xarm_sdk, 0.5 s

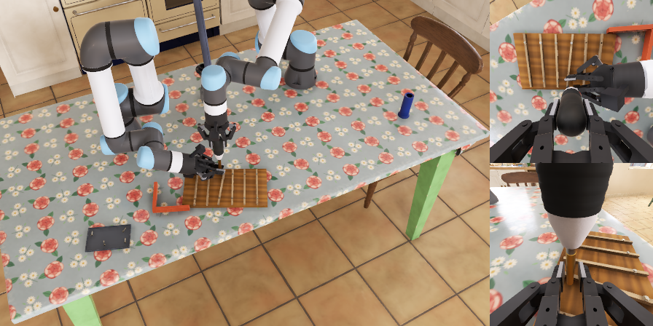R 456 -161 815, 21 88 -42, 97 -23 1, 21. L 458 -152 952, 4 -2 -100, -42 -91 0, 35. Camera 1603 -565 2151, -62 28 -73, 42 91 -1
right.set_servo_cartesian([456.0, -160.9, 815.5, 178.6, -65.0, 78.0])
right.set_gripper_position(205)
left.set_servo_cartesian([457.9, -152.3, 952.1, 179.9, -2.7, -24.7])
left.set_gripper_position(352)

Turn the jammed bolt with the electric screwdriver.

right.set_servo_cartesian([443.7, -182.1, 830.3, 178.8, -66.1, 69.3])
left.set_servo_cartesian([458.3, -151.9, 952.1, 179.8, -2.7, -24.7])
left.set_gripper_position(252)
